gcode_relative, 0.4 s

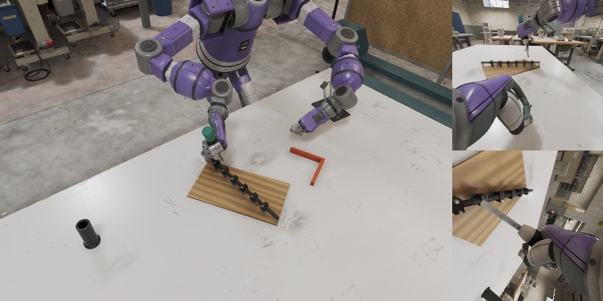R 535 -507 921, 6 -91 -42, 96 16 -21, 0, tips 35 64 103, 20 37 68, 5 36 68, -10 34 61. L 496 -76 813, -54 -22 -82, -31 95 -5, 0, tips 18 -41 106, 19 -54 107, 7 -45 63, -10 -43 56. Base. Camera 1149 -800 1596, -61 39 -69, 53 85 1

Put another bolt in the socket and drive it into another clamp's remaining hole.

T1 G91 G1 X14.0 Y10.2 Z-10.5 A11.3 B-9.3 C-4.4 S0.0
T2 G91 G1 X11.9 Y-38.3 Z-7.4 A2.9 B4.8 C12.2 S0.0
